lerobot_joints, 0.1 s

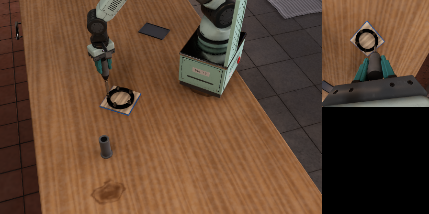R joints -52 39 -11 103 10 39 61, 353 308 953, 0 0 -100, 44 90 0, 34. Camera -339 1163 1928, 30 -59 -75, -89 -45 0
{"j1.pos": -51.7, "j2.pos": 38.6, "j3.pos": -10.7, "j4.pos": 102.9, "j5.pos": 10.4, "j6.pos": 39.3, "j7.pos": 61.3, "grip.pos": 36}

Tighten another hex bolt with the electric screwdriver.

{"j1.pos": -51.7, "j2.pos": 39.2, "j3.pos": -10.6, "j4.pos": 102.6, "j5.pos": 10.5, "j6.pos": 39.0, "j7.pos": 61.3, "grip.pos": 0}
